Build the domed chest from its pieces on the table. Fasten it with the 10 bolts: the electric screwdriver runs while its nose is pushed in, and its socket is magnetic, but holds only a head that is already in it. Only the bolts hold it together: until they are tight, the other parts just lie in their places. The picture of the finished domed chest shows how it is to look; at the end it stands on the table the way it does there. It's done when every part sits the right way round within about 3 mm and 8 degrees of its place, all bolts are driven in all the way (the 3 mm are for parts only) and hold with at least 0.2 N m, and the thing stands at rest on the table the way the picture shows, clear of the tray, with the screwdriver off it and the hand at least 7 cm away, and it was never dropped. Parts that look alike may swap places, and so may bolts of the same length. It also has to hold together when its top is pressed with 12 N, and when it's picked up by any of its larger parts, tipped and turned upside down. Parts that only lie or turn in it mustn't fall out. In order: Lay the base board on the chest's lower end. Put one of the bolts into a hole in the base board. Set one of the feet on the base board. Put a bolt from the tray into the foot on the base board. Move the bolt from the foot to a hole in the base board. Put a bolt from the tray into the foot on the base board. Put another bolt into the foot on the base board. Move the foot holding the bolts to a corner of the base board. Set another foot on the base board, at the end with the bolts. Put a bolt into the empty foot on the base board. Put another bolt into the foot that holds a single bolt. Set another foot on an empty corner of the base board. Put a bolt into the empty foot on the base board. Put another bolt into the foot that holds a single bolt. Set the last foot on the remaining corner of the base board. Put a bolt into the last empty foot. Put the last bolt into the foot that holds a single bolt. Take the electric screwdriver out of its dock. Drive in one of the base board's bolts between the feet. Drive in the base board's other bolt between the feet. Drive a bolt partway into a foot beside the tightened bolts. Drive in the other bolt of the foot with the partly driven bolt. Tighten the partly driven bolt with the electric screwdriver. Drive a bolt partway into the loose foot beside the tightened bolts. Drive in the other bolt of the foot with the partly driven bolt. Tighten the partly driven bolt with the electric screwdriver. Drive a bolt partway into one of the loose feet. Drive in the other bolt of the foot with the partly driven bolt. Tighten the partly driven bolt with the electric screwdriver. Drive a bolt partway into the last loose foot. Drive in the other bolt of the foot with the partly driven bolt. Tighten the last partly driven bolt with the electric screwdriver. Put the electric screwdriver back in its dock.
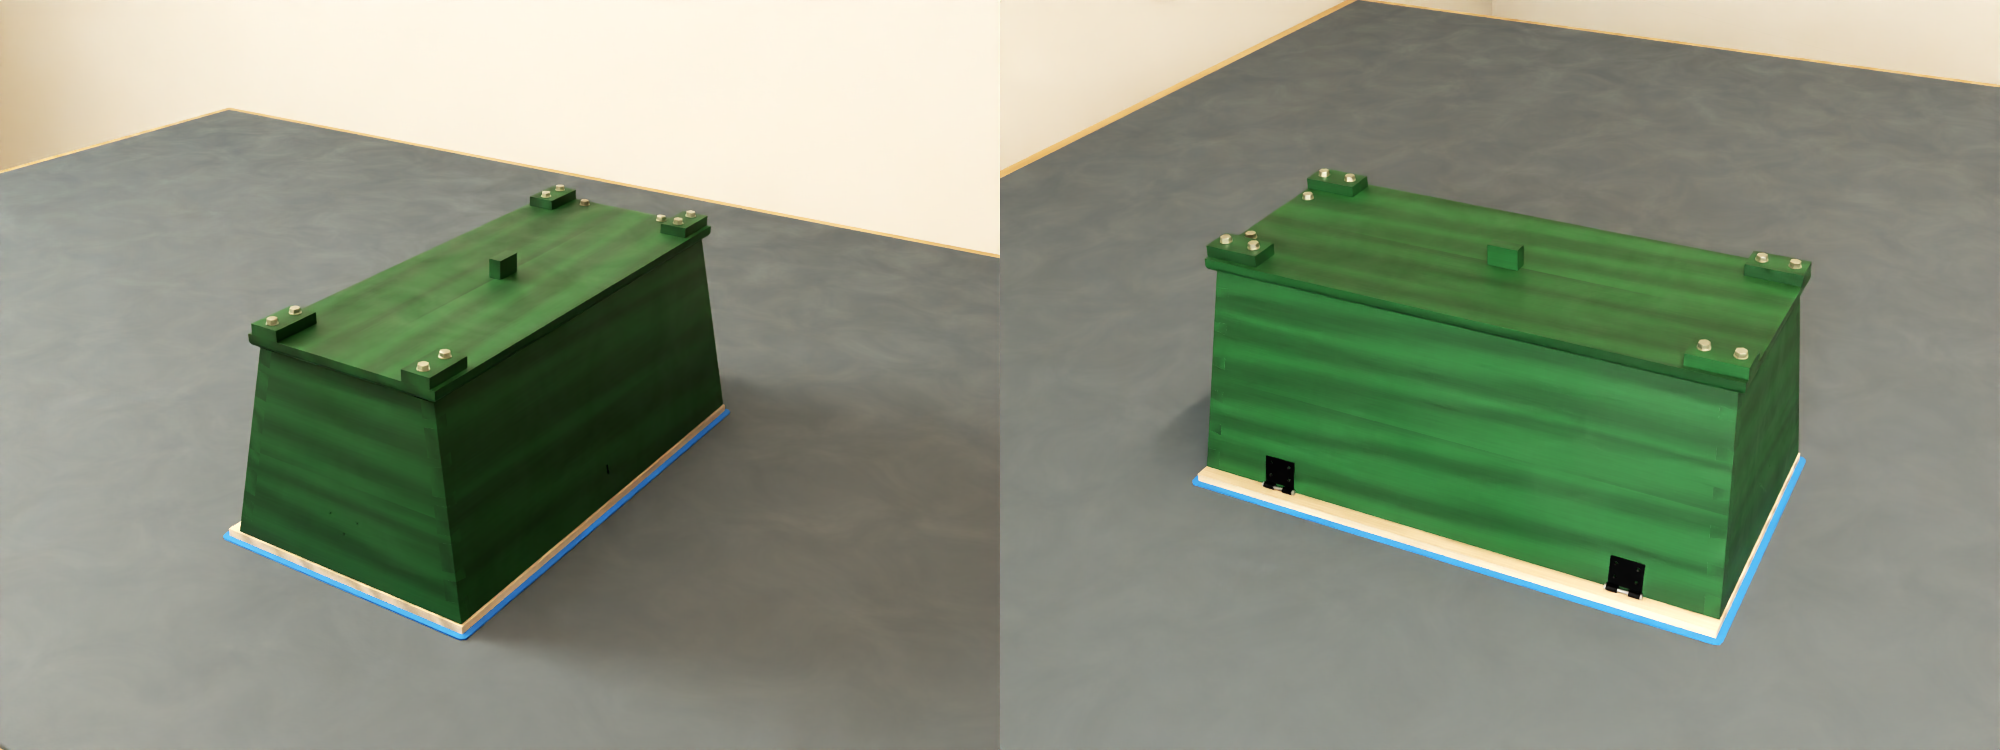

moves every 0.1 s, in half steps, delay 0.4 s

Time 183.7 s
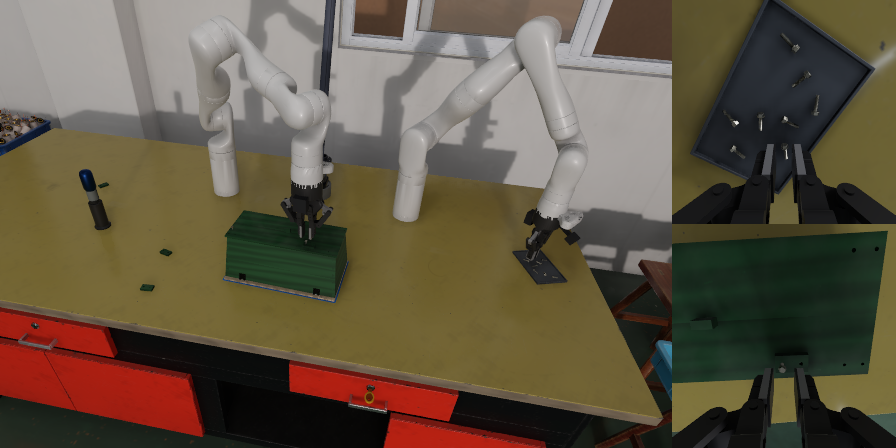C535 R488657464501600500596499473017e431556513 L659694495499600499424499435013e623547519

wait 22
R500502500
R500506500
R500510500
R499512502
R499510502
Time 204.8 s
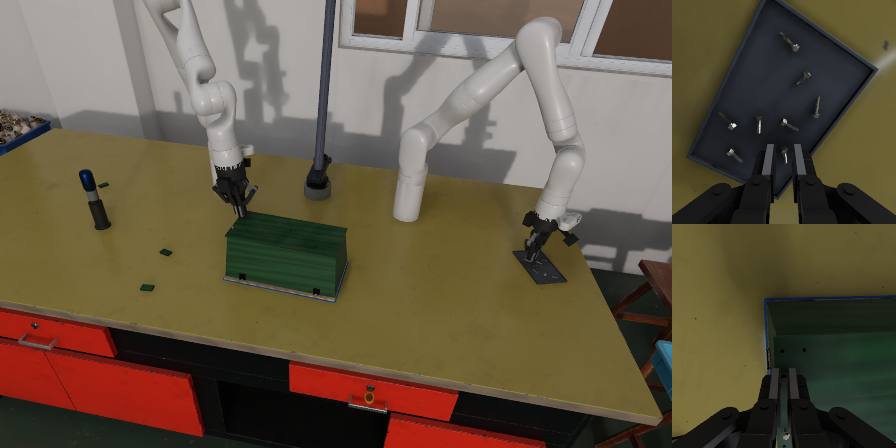C535 R441663493511599502597489477005e395534541 L658695495500600499424499435013e623546519

hold
hold
hold
hold
hold
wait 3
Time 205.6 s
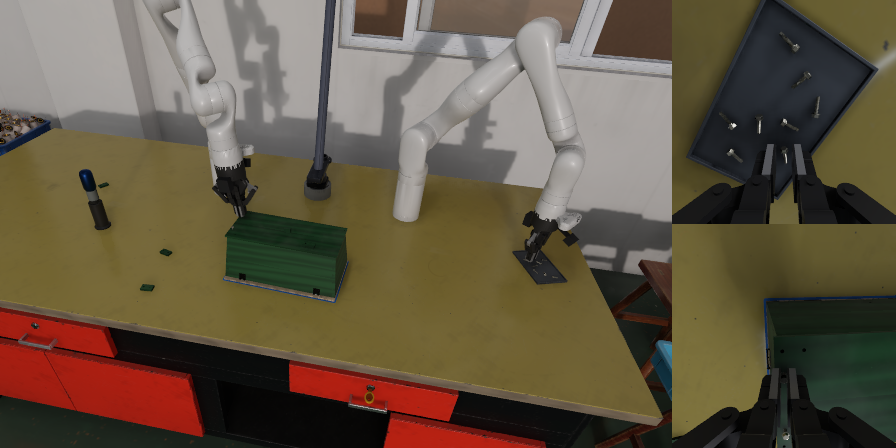C535 R441663493512599502597489477005e395534541 L658695495500600499424499435013e623546519

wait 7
R500498500
hold
R500500500
hold
R500502500
R500504500
hold
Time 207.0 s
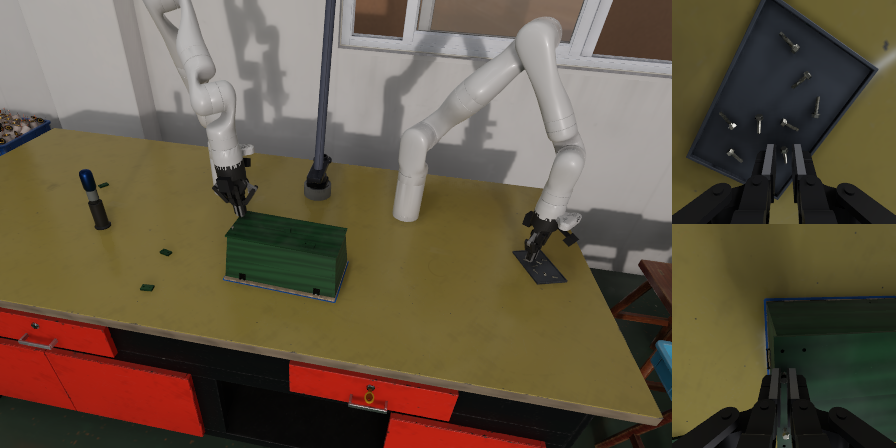C535 R441662493512599502597489477005e395534542 L658695495500600499424499435013e623546519

R500506500
hold
hold
hold
hold
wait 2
